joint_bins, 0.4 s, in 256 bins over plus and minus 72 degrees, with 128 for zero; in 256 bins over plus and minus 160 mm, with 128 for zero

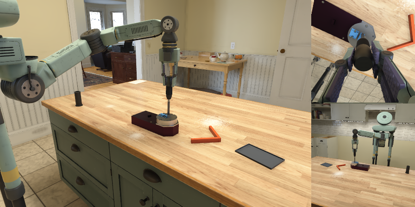R joints -12 114 88 73 67 99 -91, 742 -269 1005, 0 0 -100, 46 -89 0, 29. Torso joints 616. Base. Camera 12 -884 1222, 68 66 -32, 69 -72 -1

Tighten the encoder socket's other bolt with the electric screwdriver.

128 127 128 129 128 127 128 0 128 128 128 128
